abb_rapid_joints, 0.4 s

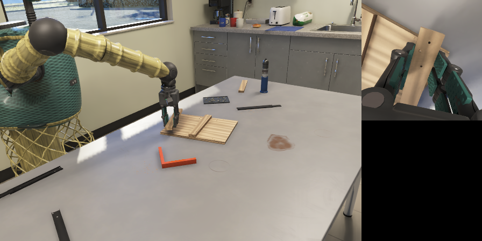R joints 117 33 50 101 110 63 145, 757 -144 819, 0 -1 -100, -100 -1 0, 32. Torso joints 525. Base. Camera 1097 -1289 1374, -23 88 -42, 97 22 -6
MoveAbsJ [117.2,32.8,49.6,101.2,109.8,63.5,145.1], vmax, fine, tool0;
g_MoveTo 32.4;
Set_torso [525.1];
Set_base [0.0,0.0,0.0];

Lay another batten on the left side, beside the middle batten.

MoveAbsJ [115.8,29.9,49.8,98.2,110.6,62.4,156.4], vmax, fine, tool0;
g_MoveTo 22.6;
Set_torso [526.9];
